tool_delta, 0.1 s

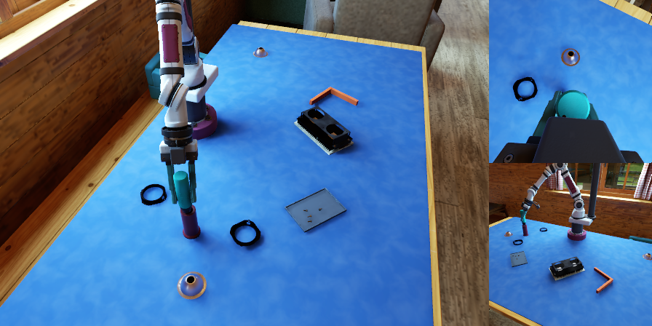R -141 661 546, 4 90 -43, -100 0 -9, 33. Camera 814, 0 71 71, 100 0 0

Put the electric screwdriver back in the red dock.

R495499507500500500467
